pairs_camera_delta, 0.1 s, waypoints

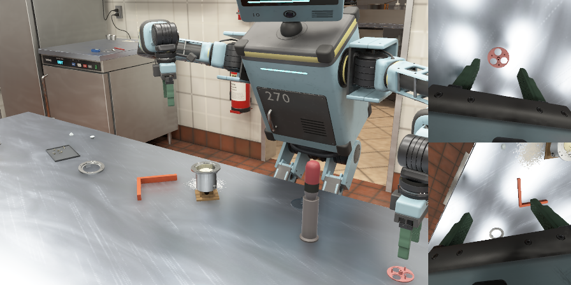R -151 -148 1494, 3 94 34, 21 33 -92, 108. L 418 218 965, 3 94 34, -61 28 -74, 70. Base. Camera 630, -3 -94 -34

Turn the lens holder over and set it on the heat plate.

R: rotation rx=-0.2 ry=+0.4 rz=-0.5 grip=+1 | L: position x=-1 y=+8 z=+3 rotation rx=-0.1 ry=-5.3 rz=-1.4 | base forward=+0 left=-1 turn_left=+0.0
